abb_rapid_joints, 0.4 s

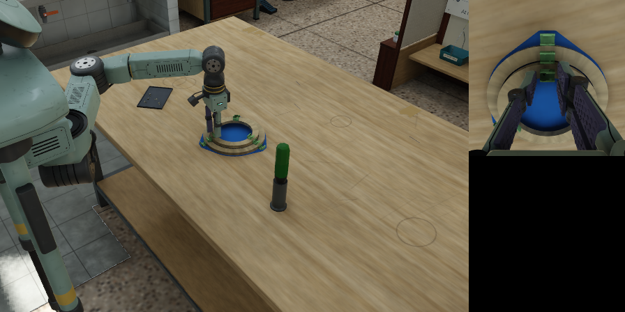R joints -62 94 85 98 85 94 157, 733 110 51, -1 0 -100, 25 97 0, 27. Torso joints 580. Base. Camera 8 -901 927, 49 61 -62, 78 -62 0
MoveAbsJ [-61.8,94.3,85.2,98.5,84.8,94.2,157.1], vmax, fine, tool0;
g_MoveTo 26.8;
Set_torso [580.1];
Set_base [0.0,0.0,0.0];

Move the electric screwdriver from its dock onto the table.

MoveAbsJ [-61.4,97.3,82.1,97.2,81.5,97.0,157.4], vmax, fine, tool0;
